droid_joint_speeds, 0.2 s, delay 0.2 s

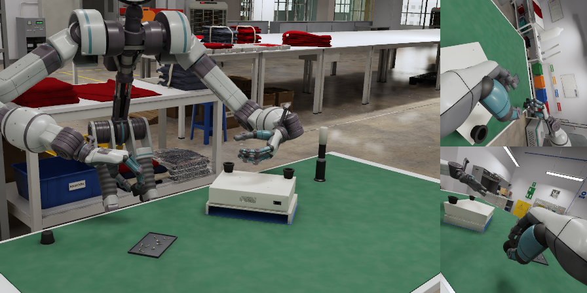R joints 48 61 -47 103 101 -20 -29, 693 -220 125, 23 48 -85, 72 50 47, 24, tips 21 34 153, 34 79 155, 9 80 154. L joints 46 37 -21 87 108 -62 44, 733 161 227, -26 -97 0, -85 23 47, 56, tips 21 -20 153, 34 -96 154, 9 -96 154. Torso joints 499. Base. Camera 2296 -790 715, -84 47 -26, 48 88 3

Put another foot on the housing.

[-0.43, -0.59, 0.74, -0.19, 0.65, -0.51, -0.94, 0.92, 0.000, 0.000, 0.000, -0.005, -0.002, -0.001, 0.000, 0.000, 0.000, 0.00, 0.00, 0.00, 0.00, 0.00, 0.00, 0.00, 0.53, 0.000, 0.000, 0.000, 0.000, 0.000, 0.000, 0.000, 0.000, 0.000, 0.000, 0.000, 0.000, 0.00]
